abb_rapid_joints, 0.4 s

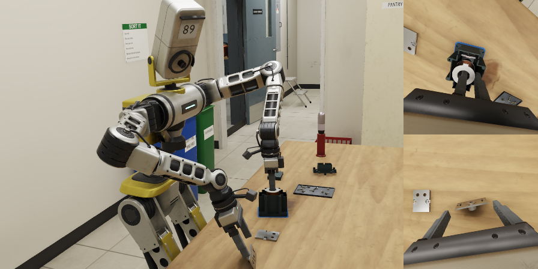R joints 94 71 -126 121 -127 45 50, 409 -280 60, 39 12 -91, 28 -96 0, 99. L joints 108 20 -130 111 -88 52 -78, 385 78 87, 5 -1 -100, -30 95 -3, 17. Torso joints 398. Base. Camera 789 -1313 667, -42 87 -25, 90 42 -6
T_ROB_R: MoveAbsJ [94.3,70.9,-125.6,121.1,-126.8,44.7,50.1], vmax, fine, tool0;
T_ROB_R: g_MoveTo 98.6;
T_ROB_L: MoveAbsJ [107.7,19.8,-129.7,110.5,-87.7,52.4,-77.5], vmax, fine, tool0;
T_ROB_L: g_MoveTo 16.7;
Set_torso [398.0];
Set_base [0.0,0.0,0.0];

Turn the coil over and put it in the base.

T_ROB_R: MoveAbsJ [92.8,69.5,-125.5,119.5,-127.8,43.7,51.0], vmax, fine, tool0;
T_ROB_L: MoveAbsJ [107.8,19.9,-129.7,110.7,-87.6,52.3,-77.6], vmax, fine, tool0;
T_ROB_L: g_MoveTo 12.8;
